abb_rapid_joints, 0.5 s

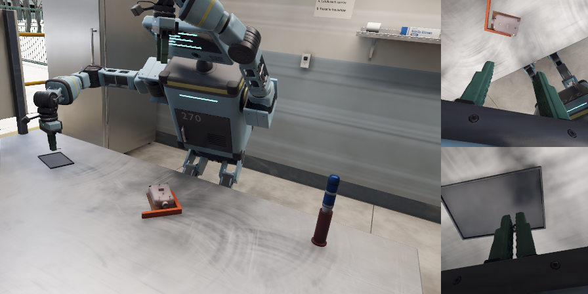R joints 81 90 -62 98 -89 79 31, 403 -561 49, -2 5 -100, -39 -92 -4, 6. L joints 163 -2 -90 48 126 -115 -170, 477 -10 492, 0 0 -100, -76 -66 0, 53. Torso joints 357. Base. Camera 1410 498 603, -90 -28 -35, -33 94 10
T_ROB_R: MoveAbsJ [81.0,89.7,-62.2,97.9,-88.9,79.0,30.9], vmax, fine, tool0;
T_ROB_R: g_MoveTo 6.1;
T_ROB_L: MoveAbsJ [163.4,-2.2,-90.3,48.4,125.6,-115.1,-170.2], vmax, fine, tool0;
T_ROB_L: g_MoveTo 52.7;
Set_torso [356.9];
Set_base [0.0,0.0,0.0];

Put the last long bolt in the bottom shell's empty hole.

T_ROB_R: MoveAbsJ [80.8,93.9,-60.3,111.5,-76.1,64.3,15.2], vmax, fine, tool0;
T_ROB_R: g_MoveTo 0.1;
Set_base [0.0,0.2,0.0];
